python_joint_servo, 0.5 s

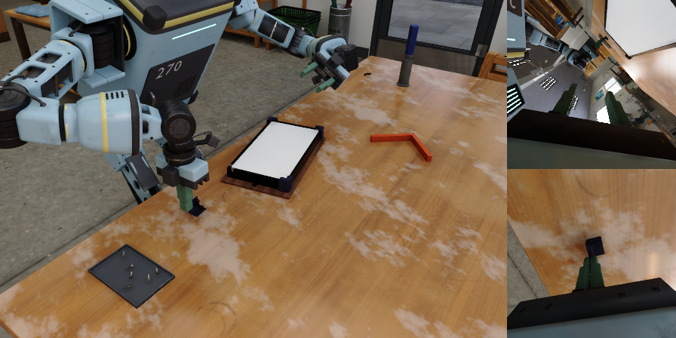R joints 109 69 -92 123 -101 82 -37, 419 -323 40, 2 0 -100, 100 3 2, 0. L joints 57 56 -31 110 142 -57 -46, 452 163 186, 0 -100 -3, 85 2 -52, 52. Torso joints 354. Base. Camera 1006 -859 645, -50 67 -55, 80 59 0
right.servo_j([1.910, 1.208, -1.598, 2.149, -1.762, 1.425, -0.643])
right.gripper.move(0.000)
left.servo_j([0.987, 0.971, -0.535, 1.913, 2.483, -1.002, -0.797])
left.gripper.move(0.052)
torso.move(0.354)
base.move(0.000, 0.000, 0.000)

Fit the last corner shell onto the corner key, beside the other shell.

right.servo_j([1.956, 1.107, -1.473, 2.118, -1.499, 1.447, -0.622])
left.servo_j([1.275, 0.998, -0.753, 2.026, 2.218, -0.916, -0.301])
